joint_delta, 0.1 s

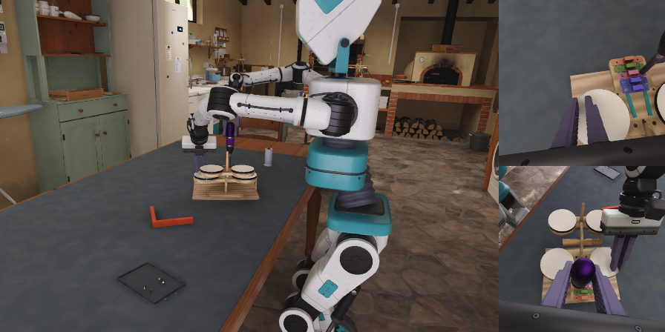R joints 113 47 -119 84 -35 71 100, 489 -164 992, -13 60 -79, 98 21 0, 35. L joints 95 8 -115 67 114 -40 163, 586 -74 854, 20 -47 -86, -92 -39 0, 12. Torso joints 337. Base. Camera -5 1240 1311, 27 -92 -29, -96 -29 4

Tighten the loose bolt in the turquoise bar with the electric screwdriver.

R497499500498501500498490 L494497499494501498496501 B500500500
